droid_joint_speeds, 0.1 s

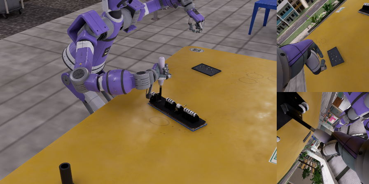R joints 79 56 -42 92 -33 65 12, 553 -134 164, 64 77 -9, -77 64 -4, 0, tips 35 64 102, 20 38 67, 5 37 67, -10 36 60. L joints 100 89 -44 125 85 -74 28, 453 327 202, 0 0 -100, -98 17 0, 1, tips 18 -35 107, 18 -59 108, 7 -43 74, -10 -40 66. Torso joints 291. Base. Camera 1275 -1522 905, -49 73 -48, 84 54 -3

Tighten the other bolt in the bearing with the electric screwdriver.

[-0.03, 0.04, 0.02, 0.01, 0.03, 0.02, -0.02, 1.00, 0.000, 0.000, 0.000, 0.000, 0.000, 0.000, 0.000, 0.000, 0.000, 0.000, 0.000, 0.000, 0.00, 0.00, 0.00, 0.00, 0.00, 0.00, 0.00, 0.99, 0.000, 0.000, 0.000, 0.000, 0.000, 0.000, 0.000, 0.000, 0.000, 0.000, 0.000, 0.000, 0.000, 0.000, 0.000, 0.00]
